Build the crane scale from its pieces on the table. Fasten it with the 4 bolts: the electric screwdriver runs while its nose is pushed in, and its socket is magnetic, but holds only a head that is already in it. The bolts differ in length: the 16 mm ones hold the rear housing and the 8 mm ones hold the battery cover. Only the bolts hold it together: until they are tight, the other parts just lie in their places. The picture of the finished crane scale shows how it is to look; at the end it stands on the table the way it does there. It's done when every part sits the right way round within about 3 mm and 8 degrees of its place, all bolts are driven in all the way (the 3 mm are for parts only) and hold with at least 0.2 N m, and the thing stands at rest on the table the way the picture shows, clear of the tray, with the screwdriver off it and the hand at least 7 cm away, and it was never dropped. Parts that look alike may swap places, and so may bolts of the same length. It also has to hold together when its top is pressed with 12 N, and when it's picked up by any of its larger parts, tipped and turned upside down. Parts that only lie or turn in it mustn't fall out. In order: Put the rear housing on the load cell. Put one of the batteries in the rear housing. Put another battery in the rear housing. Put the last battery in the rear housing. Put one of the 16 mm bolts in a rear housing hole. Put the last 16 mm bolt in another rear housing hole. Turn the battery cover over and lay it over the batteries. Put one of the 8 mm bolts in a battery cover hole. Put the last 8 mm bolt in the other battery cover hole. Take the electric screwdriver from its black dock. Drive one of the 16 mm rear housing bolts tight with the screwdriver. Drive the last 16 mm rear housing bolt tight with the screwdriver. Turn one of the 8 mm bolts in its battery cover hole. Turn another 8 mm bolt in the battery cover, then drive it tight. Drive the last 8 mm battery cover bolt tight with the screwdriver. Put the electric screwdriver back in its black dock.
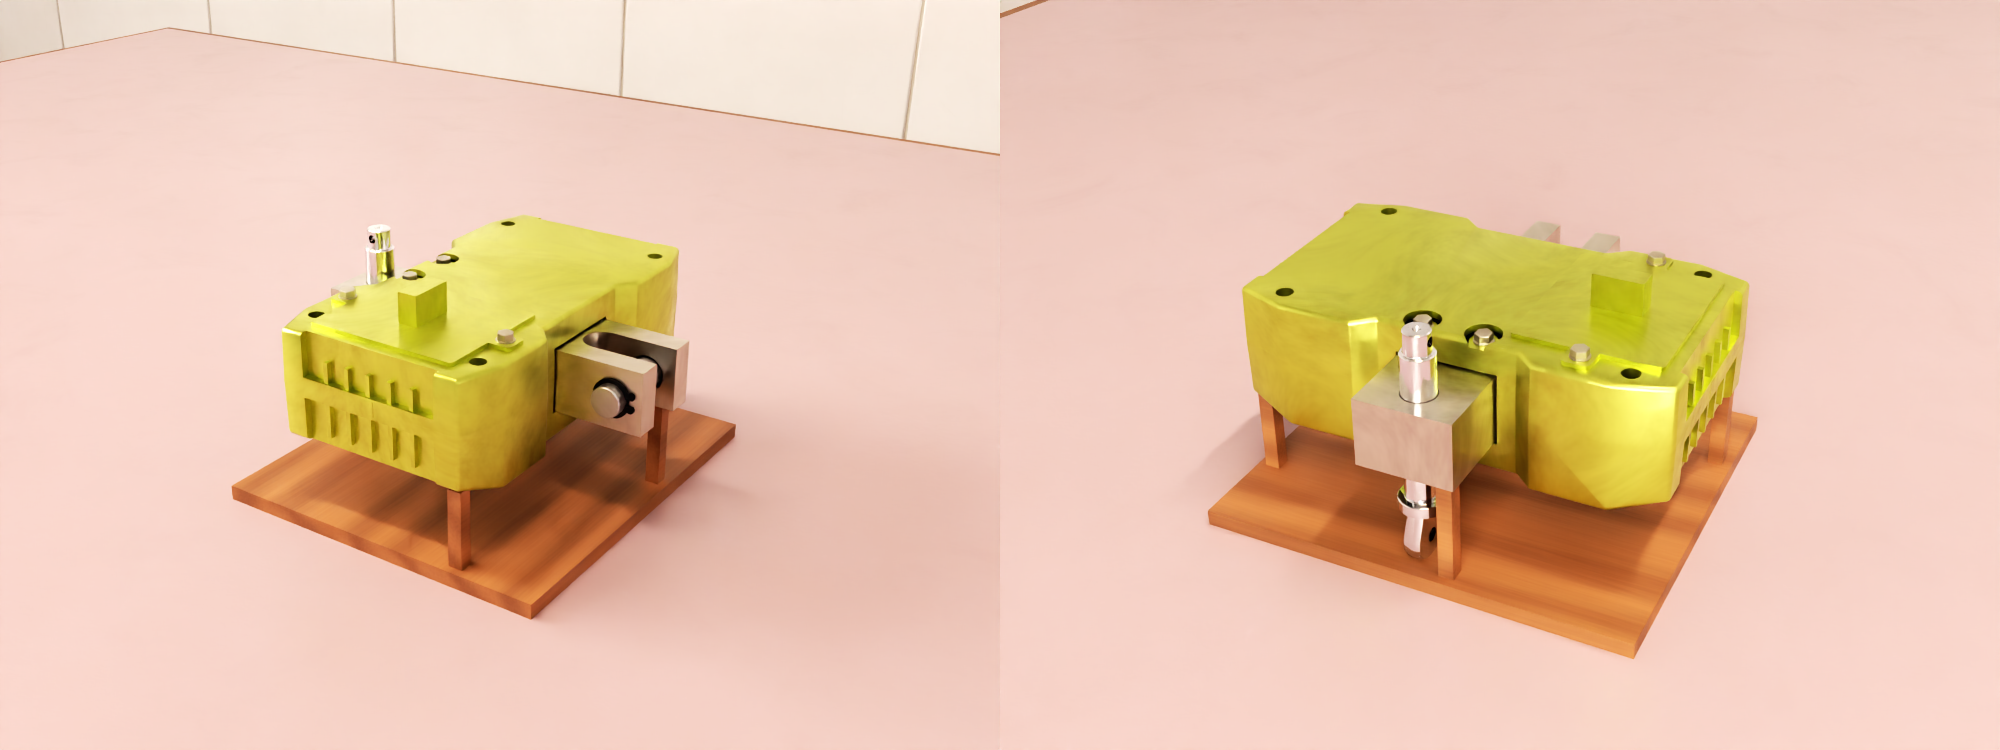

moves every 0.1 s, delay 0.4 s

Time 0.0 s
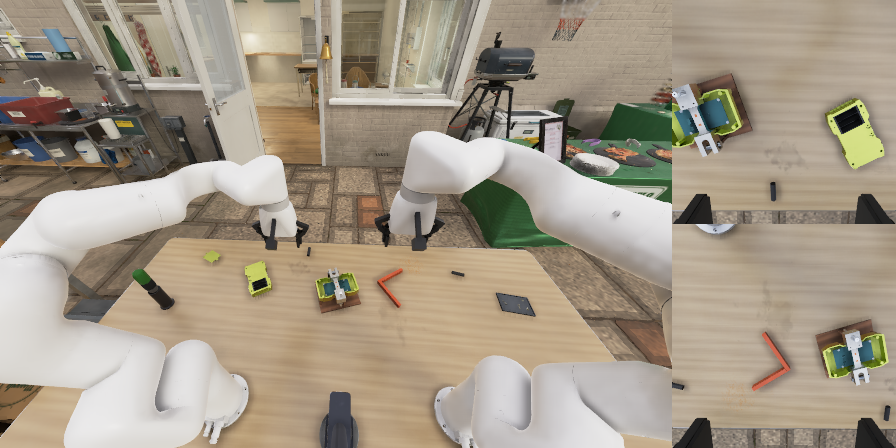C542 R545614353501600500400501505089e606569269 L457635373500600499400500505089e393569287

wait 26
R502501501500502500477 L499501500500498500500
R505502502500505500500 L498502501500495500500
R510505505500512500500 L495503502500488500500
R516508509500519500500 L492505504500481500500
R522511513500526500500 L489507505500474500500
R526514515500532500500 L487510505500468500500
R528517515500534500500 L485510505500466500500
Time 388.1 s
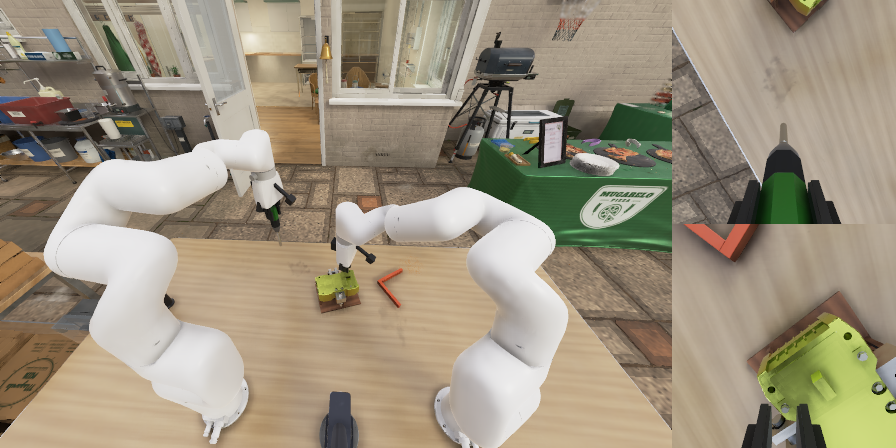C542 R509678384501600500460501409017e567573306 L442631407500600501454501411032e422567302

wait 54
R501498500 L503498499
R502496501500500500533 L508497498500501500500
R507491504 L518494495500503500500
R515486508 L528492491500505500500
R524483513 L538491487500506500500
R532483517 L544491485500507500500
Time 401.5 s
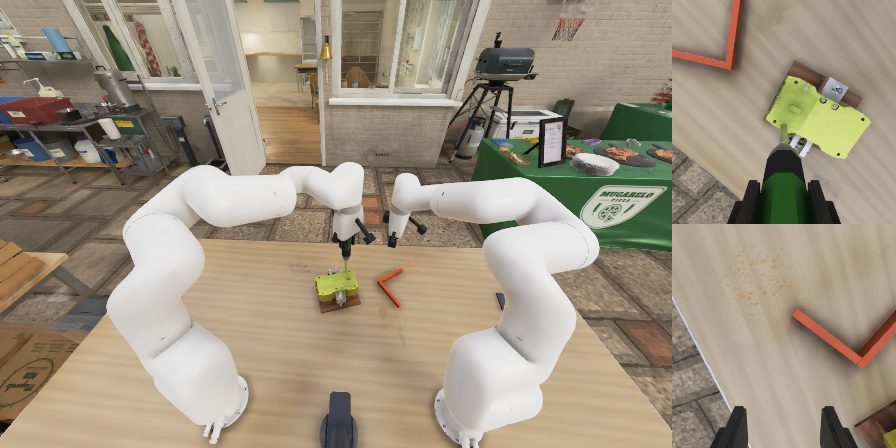C542 R558667409501600500460500408050e577573309 L508644383501600502426502433032e434569305

hold
L499508499
hold
hold
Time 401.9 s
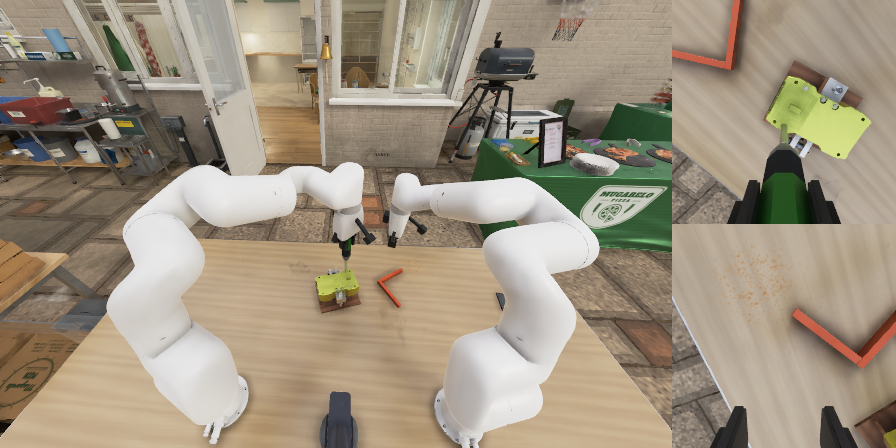C542 R558667409501600500460500408050e577573309 L508644383501600502426502432032e434569305

L498509498
hold
hold
hold
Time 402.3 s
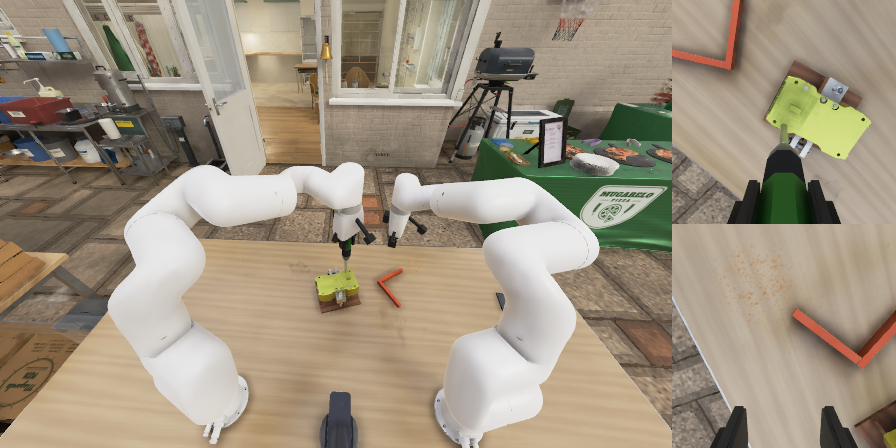C542 R558667409501600500460500408050e577573309 L508644383501600502426502433032e434569305

hold
hold
hold
hold
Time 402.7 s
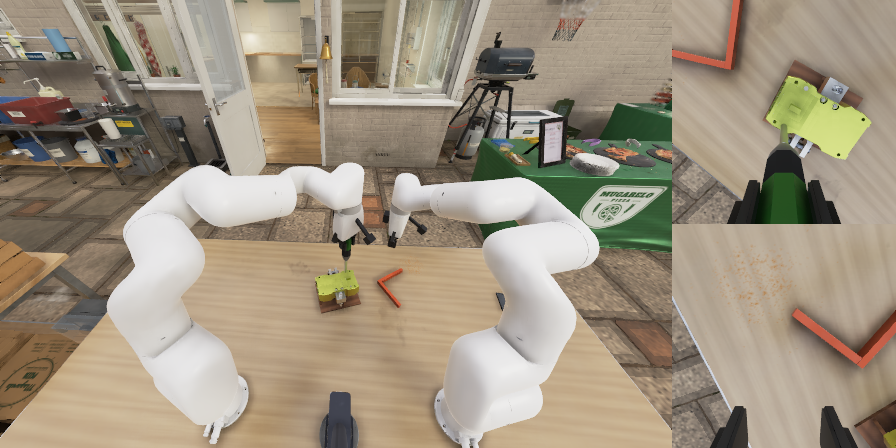C542 R558667409501600500460500408050e577573309 L508644383501600502426502433032e434569305

L498508499
L499506499
L499504500
L500501500
L500497500
L500493500
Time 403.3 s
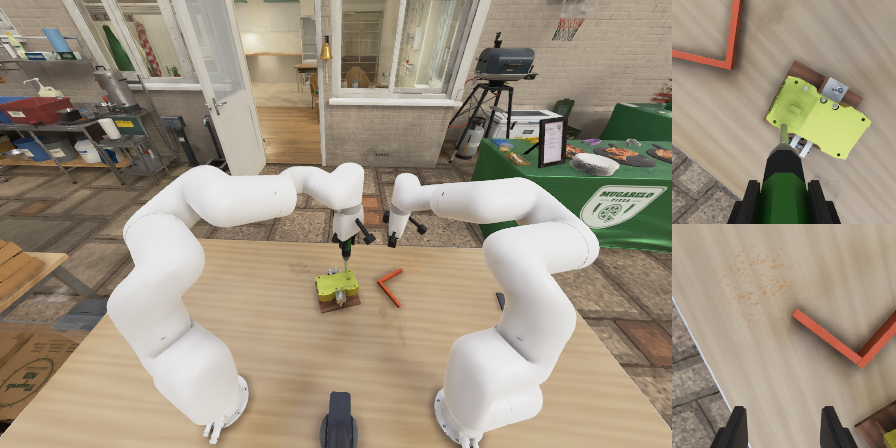C542 R558667409501600500460500408050e577573309 L508644383501600502426502433032e434569305

L501488500
L501483498
L503486493
L503492486
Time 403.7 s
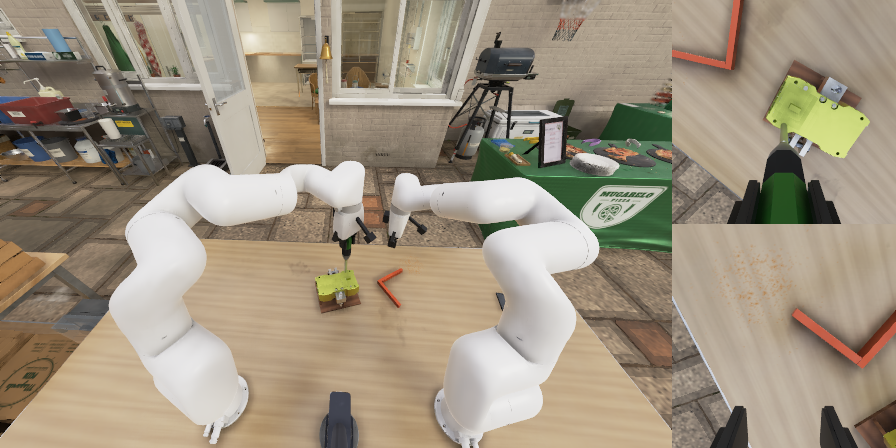C542 R558667409501600500460500408050e577573309 L509643383500600502426501433032e434569306

L504494479
L505496475
L505499476
L503501481
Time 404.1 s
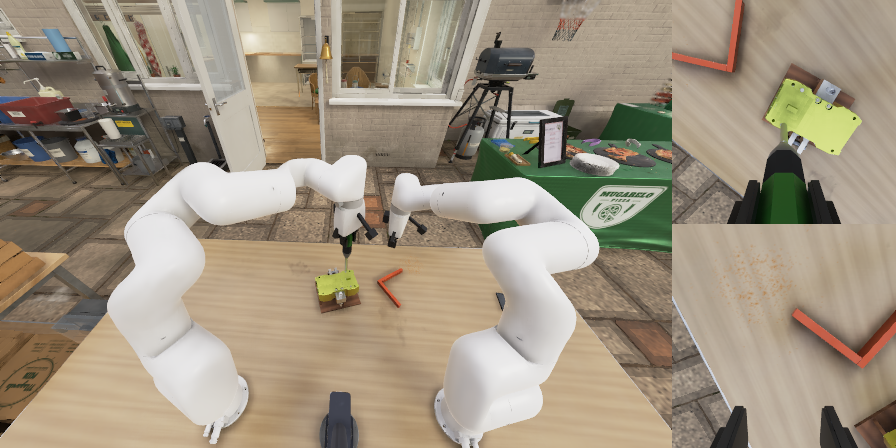C542 R558667409501600500460500408050e577573309 L509638381500600501426501433032e434569305

L502500488
L502500493
L501500497
hold
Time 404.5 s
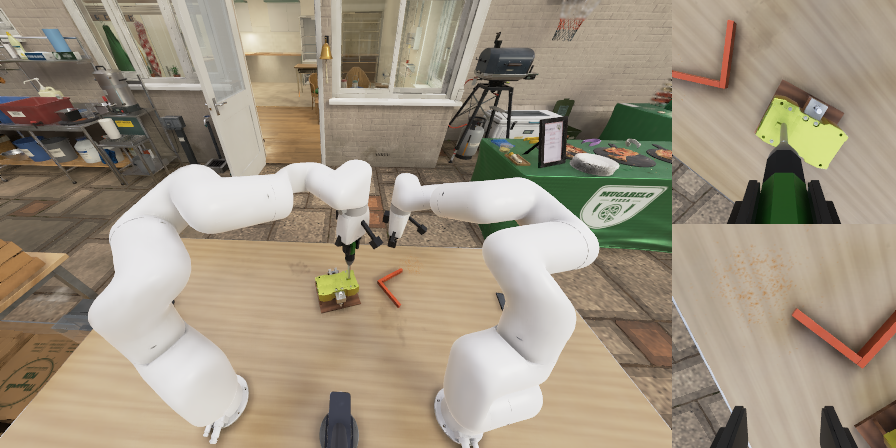C542 R558667409501600500460500408050e577573309 L511637371500600501426501432032e432567300

hold
hold
hold
hold
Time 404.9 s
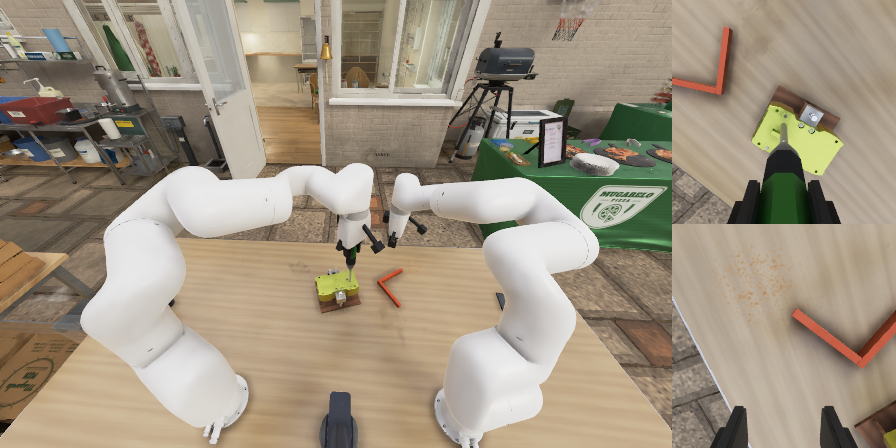C542 R558667409501600500460500408050e577573309 L512638368500600501426501433032e431567298

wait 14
L500499499
L501501497
L502503496
L503504495
L502505495
L502506495
L501506496
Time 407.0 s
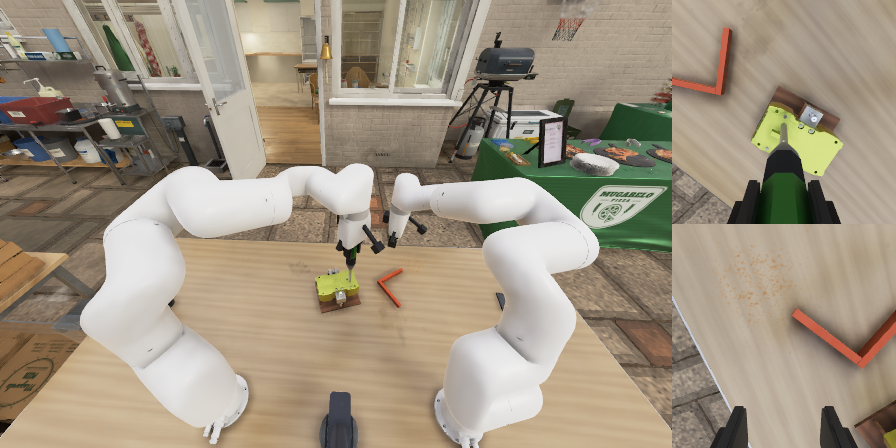C542 R558667409501600500460500408050e577573309 L512638368500600501426501432032e431567297

L500504498
L499504499
L498506499
L498507499
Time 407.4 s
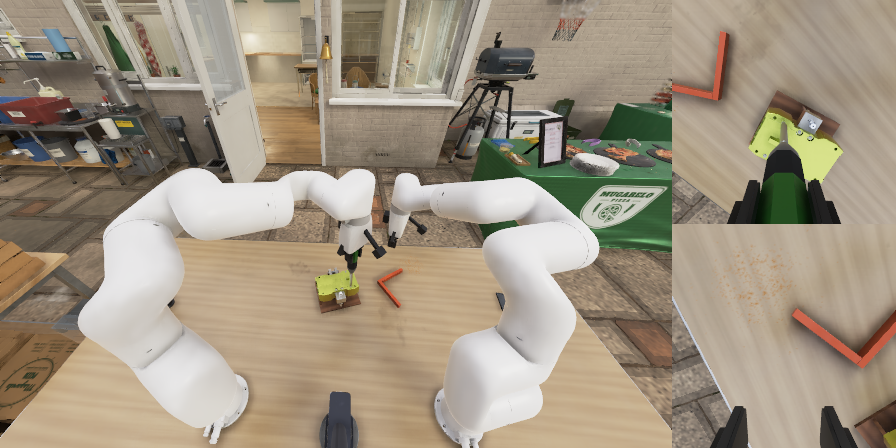C542 R558667409501600500460500408050e577573309 L513641366500600501426501433032e431567297

L498508499
L498508499
hold
hold
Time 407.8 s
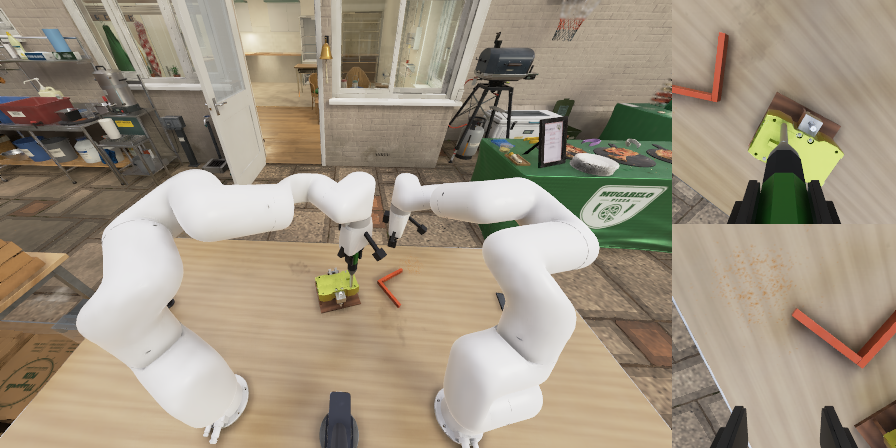C542 R558667409501600500460500408050e577573309 L513642365500600501426501433032e431567297

hold
hold
hold
L498506498
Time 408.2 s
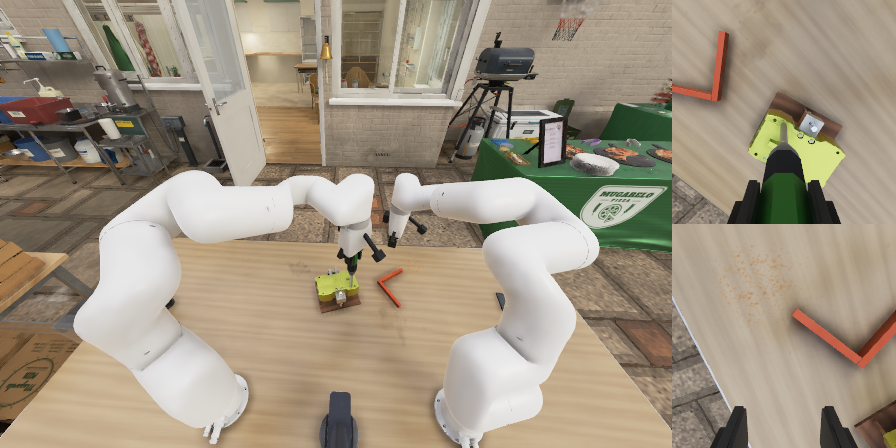C542 R558667409501600500460500408050e577573309 L513643365501600502426502433032e431567296

L498507498
hold
L499507499
L499508499
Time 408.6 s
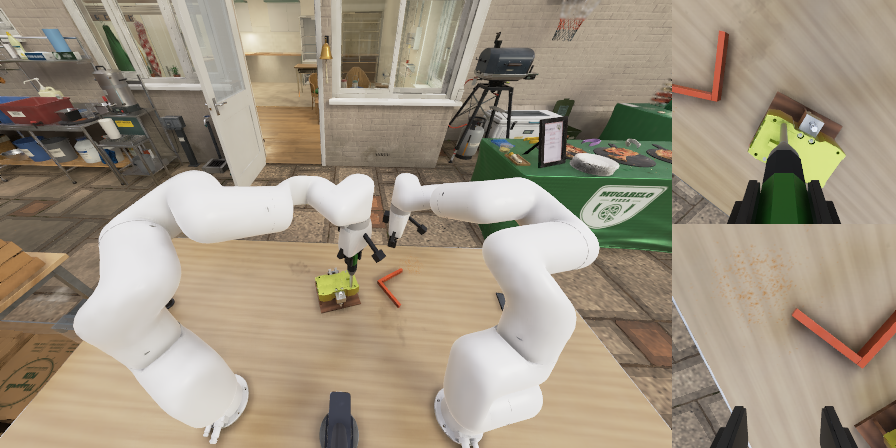C542 R558667409501600500460500408050e577573309 L513643365501600502426502433032e431566296

hold
L498507498
L498508498
hold
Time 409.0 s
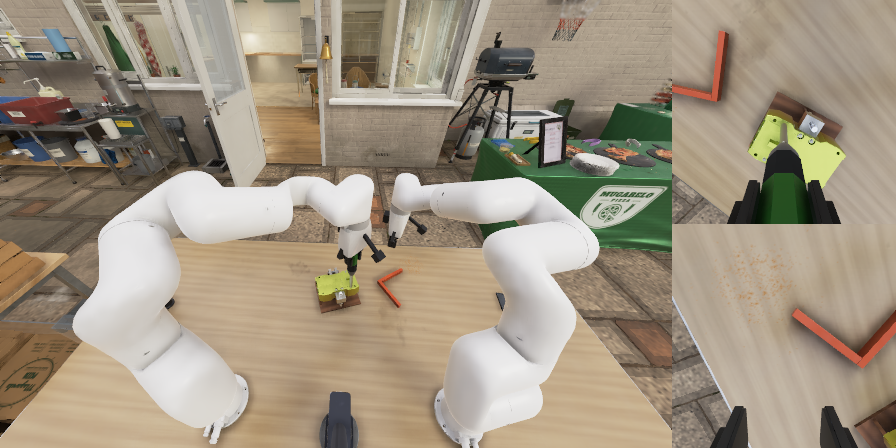C542 R558667409501600500460500408050e577573309 L513643365501600502426502433032e431566296

hold
L498508498
hold
hold
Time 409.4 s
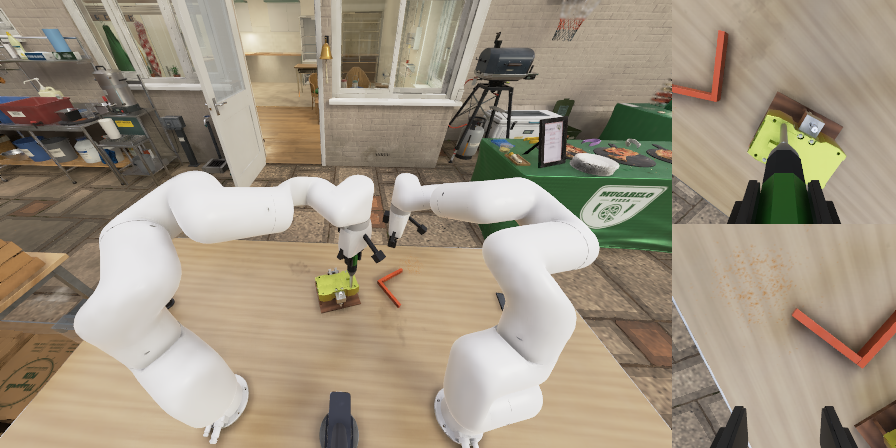C542 R558667409501600500460500408050e577573309 L513644365501600502426502433032e431567296

L498508499
hold
hold
L498508498
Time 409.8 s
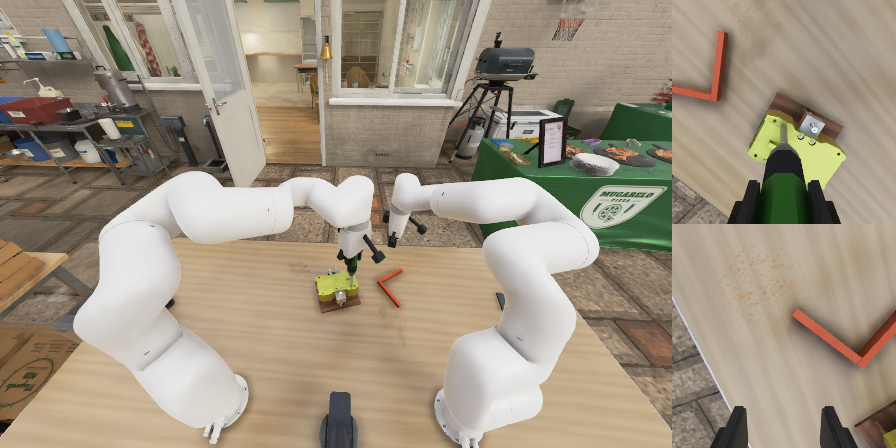C542 R558667409501600500460500408050e577573309 L513644365501600503426502433032e431566296

hold
hold
hold
hold
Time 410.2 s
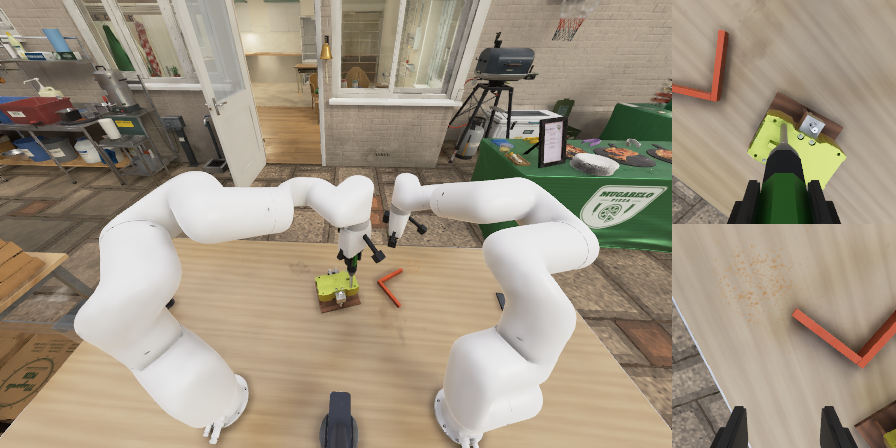C542 R558667409501600500460500408050e577573309 L513644365501600502426502432032e431567296

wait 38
L499508498
L499507498
L500504499
L500500499
L500494500
L500487500
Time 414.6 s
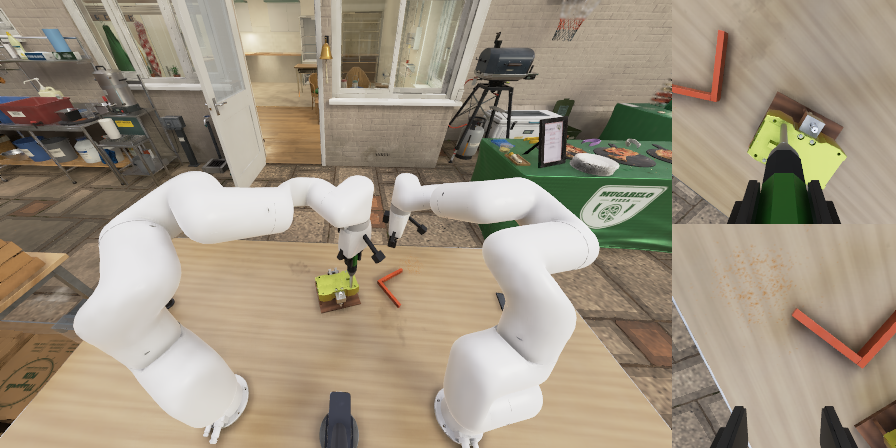C542 R558667409501600500460500408050e577573309 L513644365501600502426502433032e431567296

L495478501499498501500
L488473502499496500500
L476478503500493500500
L464482504500490500500
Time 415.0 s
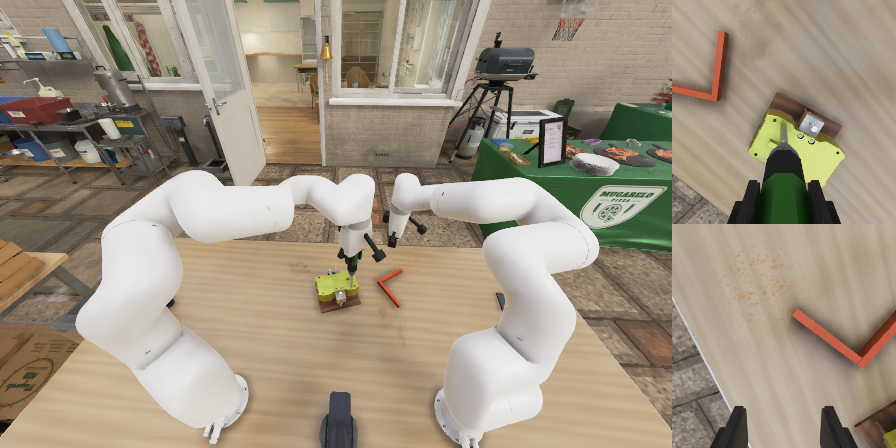C542 R558667409501600500460500408050e577573309 L513643365500600502426502433032e431567296

L455486503500487500500
L449489503500485500500
L448492502500485500500
L446493502500485500500e489501471
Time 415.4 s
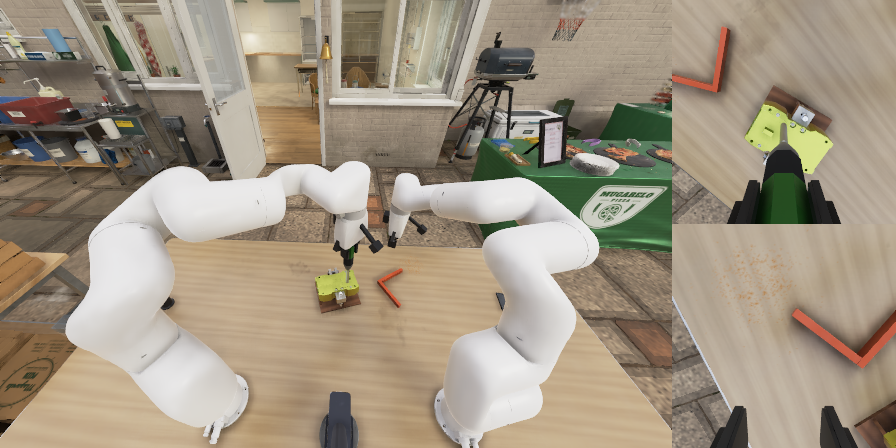C542 R558667409501600500460500408050e577573309 L507634366500600501430501428032e429566293

L448494502499485500500
L449494501499485501500
L447494502500485501500
L446495502500485500500
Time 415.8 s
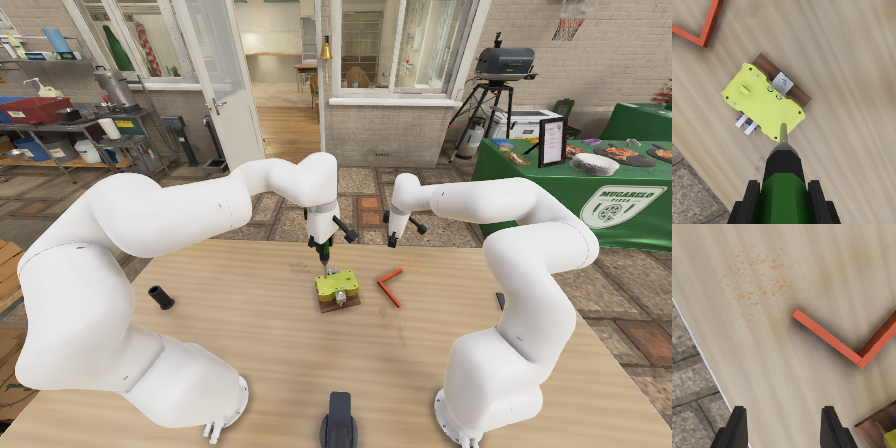C542 R558667409501600500460500408050e577573309 L487630367500600502446501416032e421565282

L446497501500485500500
L445497501500485500500
L445496500500485500500
L445497500500485500500
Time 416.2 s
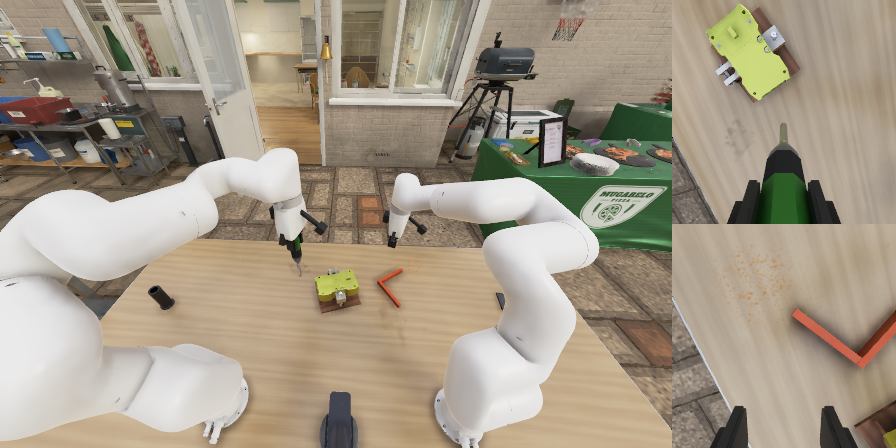C542 R558667409501600500460500408050e577573309 L464627368500600501467501406032e418566271

L445499499499485501500
L446499499500486501500
L446499498500486501500
L446498498500485500500
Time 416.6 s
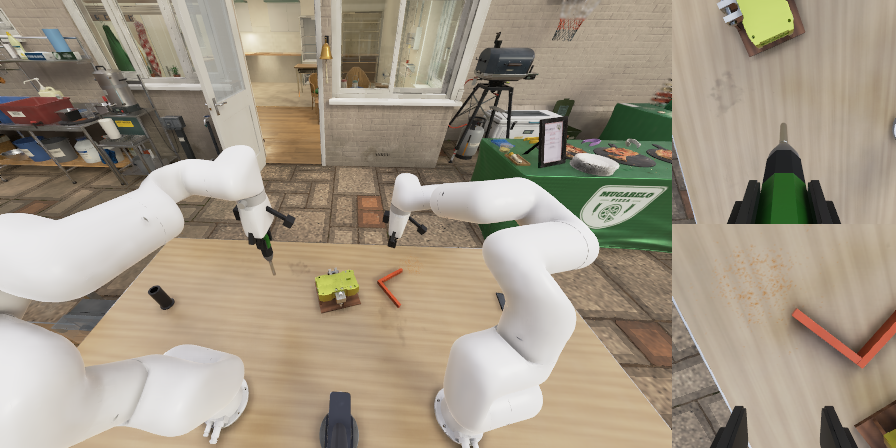C542 R558667409501600500460500408050e577573309 L441626368500600501488501401032e416568264

L445498497500485500500
L447499497500485500500
L447499497500485501500
L448500497500485501500
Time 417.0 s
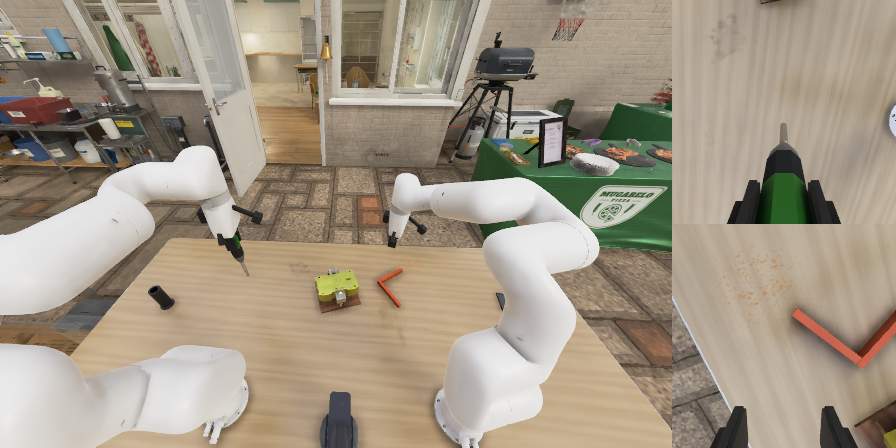C542 R558667409501600500460500408050e577573309 L417626367499600501510501400032e416569261

L449500497500485500500
L448501498500485500500
L448502498500485500500
L447502498500485501500
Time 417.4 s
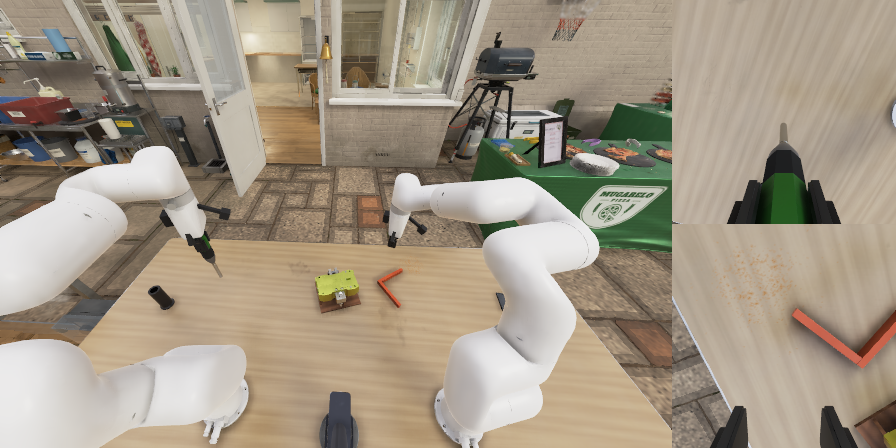C542 R558667409501600500460500408050e577573309 L394626366500600500532500405032e417568262

L446503497500485501500
L447503497500485501500
L448505496500485500500
L452505496500486500500
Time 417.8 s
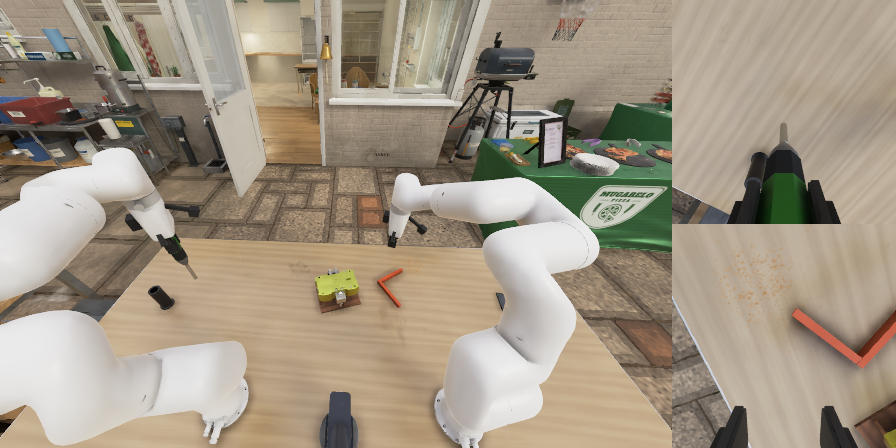C542 R558667409501600500460500408050e577573309 L372627365500600500552500415032e417567269

L457507496500487501500
L467509497500490501500
L479509498500494501500
L489508498
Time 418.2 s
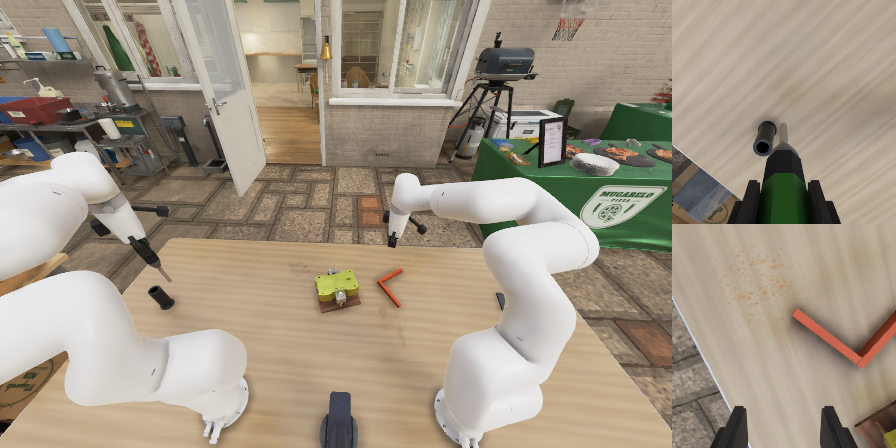C542 R558667409501600500460500408050e577573309 L350629363500600500570500428032e414565279

L497503499
L500501500500500500500
hold
hold
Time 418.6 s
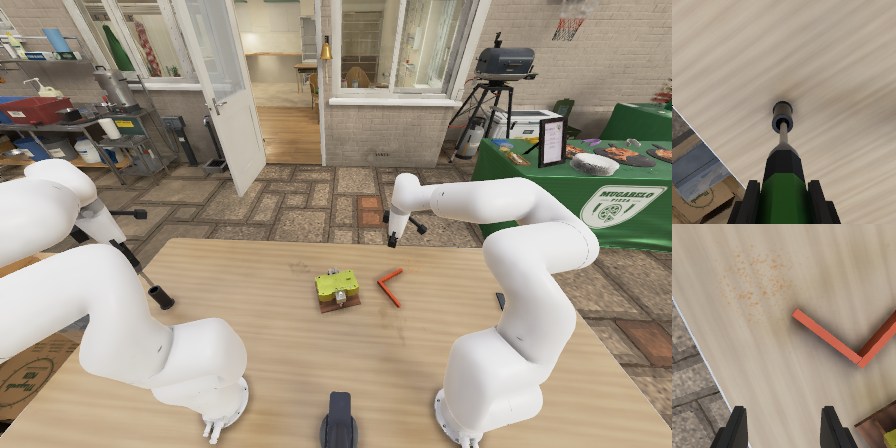C542 R558667409501600500460500408050e577573309 L335633362499600499580500440032e411565288

hold
hold
hold
hold
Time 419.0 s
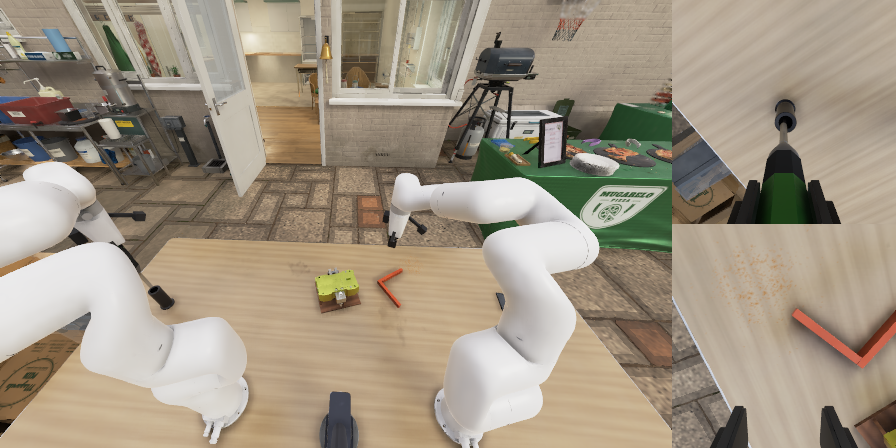C542 R558667409501600500460500408050e577573309 L334634362499600499580500440032e411565288

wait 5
L500501499
L501503498
L501507498
L501510498
L500517498
L499520499
L500523499
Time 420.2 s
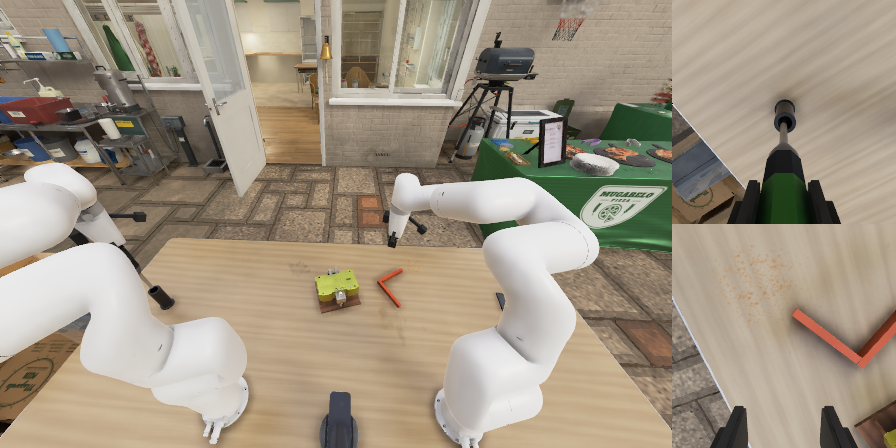C542 R558667409501600500460500408050e577573309 L334635361499600499580500440032e411565288

L501524500
L500525500
L500524500
L501523499
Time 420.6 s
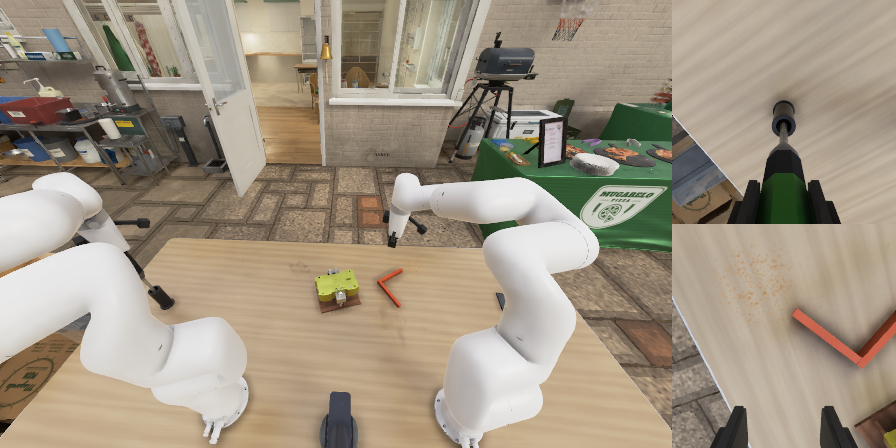C542 R558667409501600500460500408050e577573309 L334642361499600499580500440032e411565288

L501520499
L501514500
L500508500
L500503500
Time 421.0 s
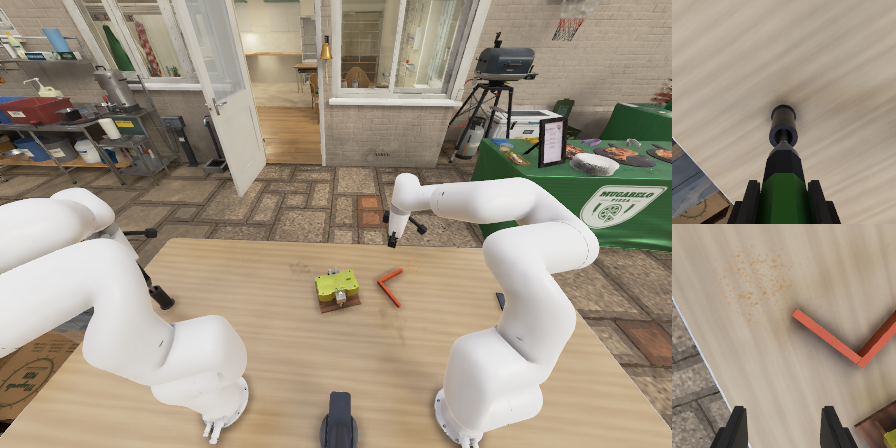C542 R558667409501600500460500408050e577573309 L334653361499600499580500440032e410565291

hold
hold
hold
hold
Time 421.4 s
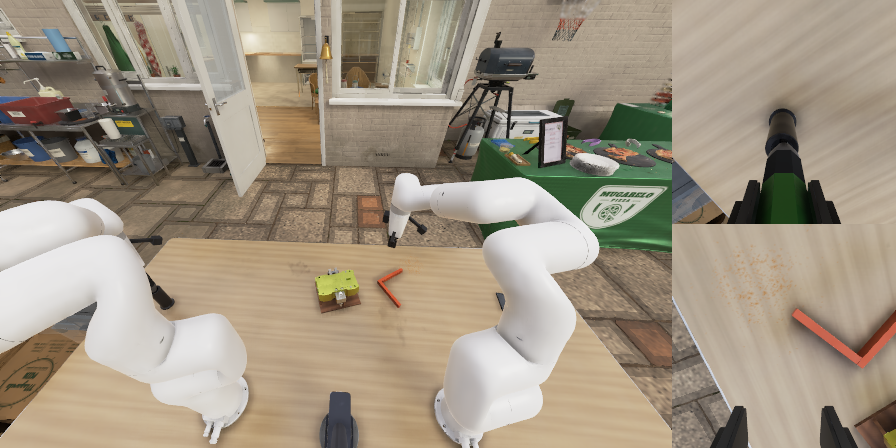C542 R558667409501600500460500408050e577573309 L335659361499600499580500440032e410566292

hold
L499500501
L499501501
L500503500
L500504500
L500505500
L500505500
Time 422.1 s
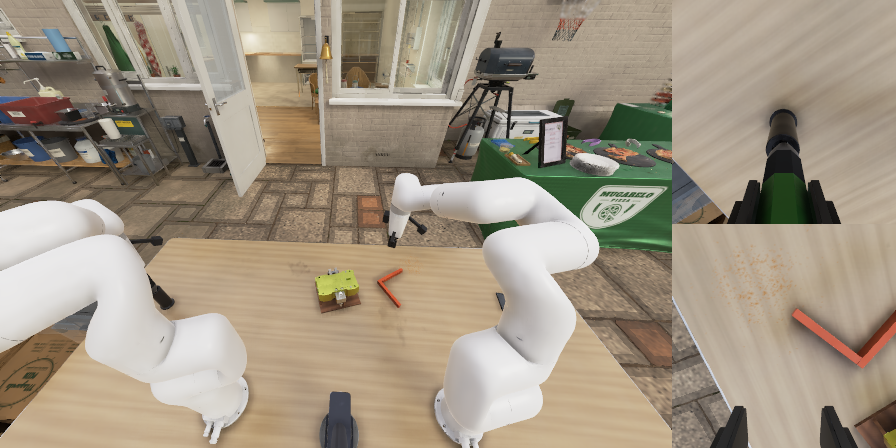C542 R558667409501600500460500408050e577573309 L334660361499600499580500440032e410566293

L500504500
L500499500
hold
hold
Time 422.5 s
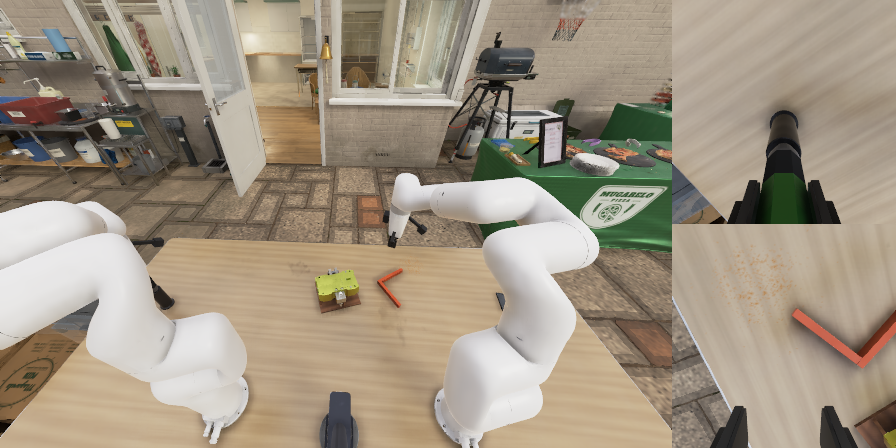C542 R558667409501600500460500408050e577573309 L334662361499600500580501440032e409566293

hold
hold
hold
hold
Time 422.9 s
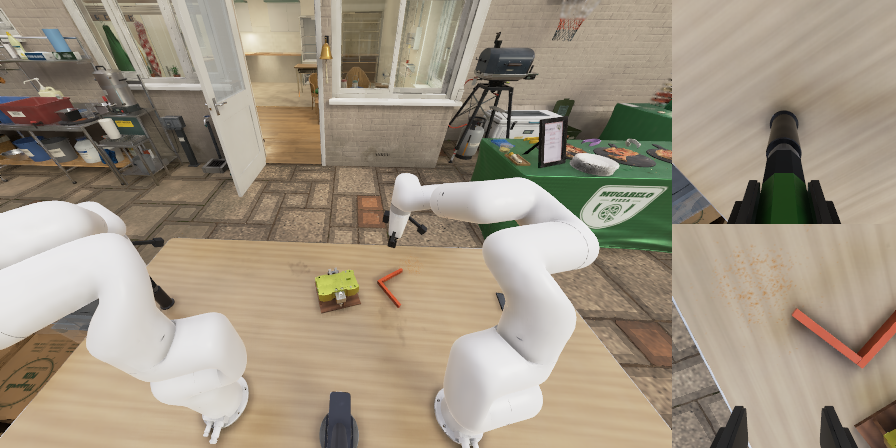C542 R558667409501600500460500408050e577573309 L334662361499600499580501440032e409566294

L500500499500500500520
hold
hold
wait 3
L500499500
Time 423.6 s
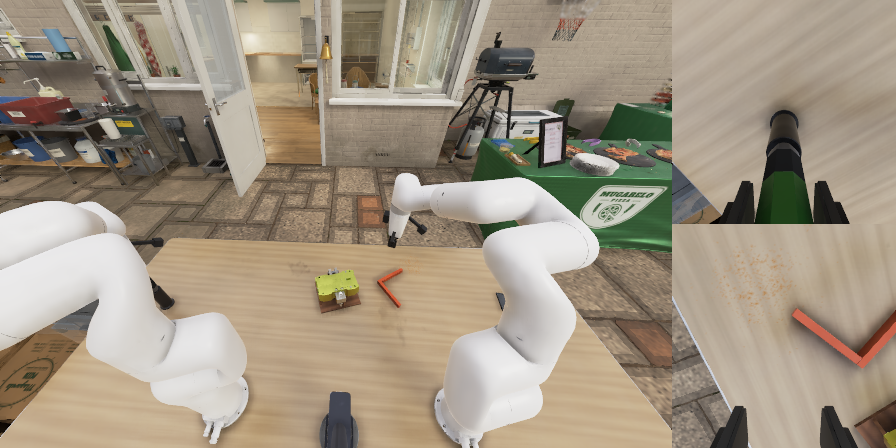C542 R558667409501600500460500408050e577573309 L334662361499600500580501440046e409566293

L500496500
L499490501
L499484501
L500479500
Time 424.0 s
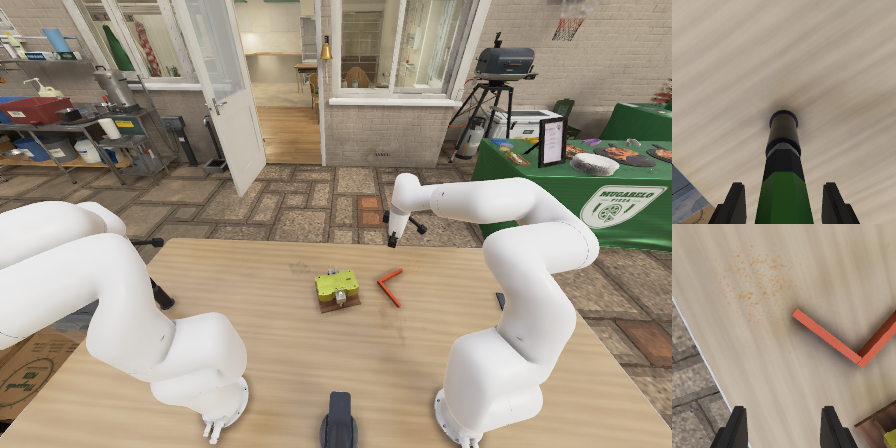C542 R558667409501600500460500408050e577573309 L334662361499600499580501440052e409566293

L500474500
L500472500
L501475500
L501479500
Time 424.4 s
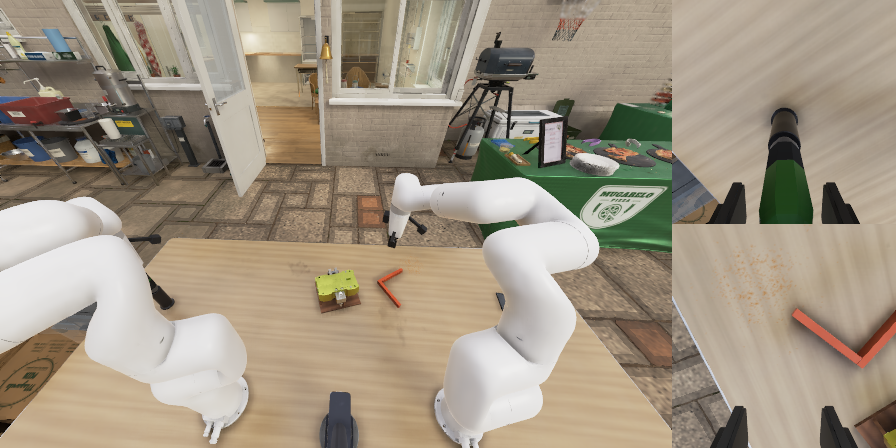C542 R558667409501600500460500408050e577573309 L334657361499600500580501440052e410566292

L500485501
L500493500
L500497500
hold
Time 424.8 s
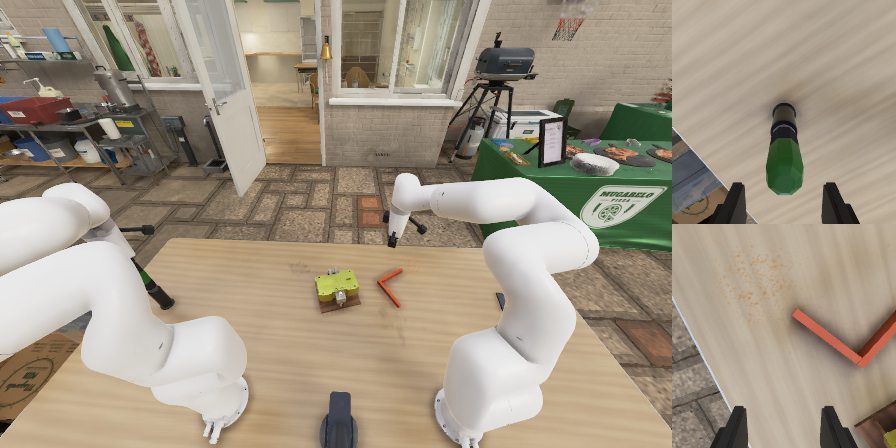C542 R558667409501600500460500408050e577573309 L334646361499600500580501440052e411565289

L500500500
hold
hold
hold
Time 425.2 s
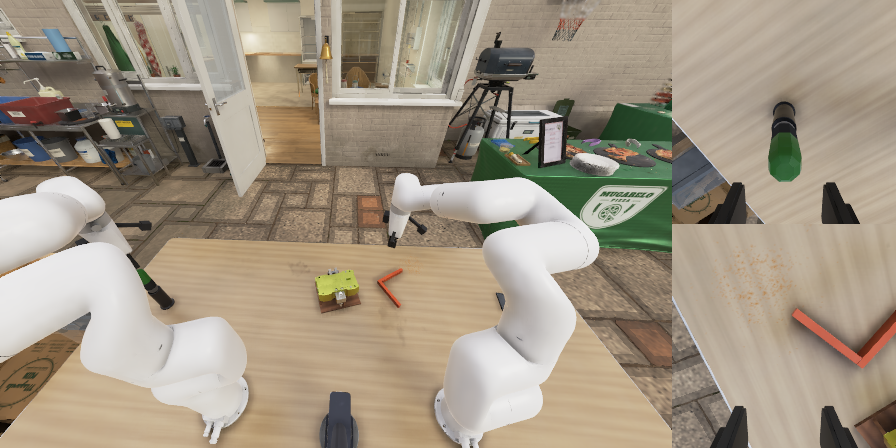C542 R558667409501600500460500408050e577573309 L334643361499600499580501440052e411565288

hold
hold
hold
hold
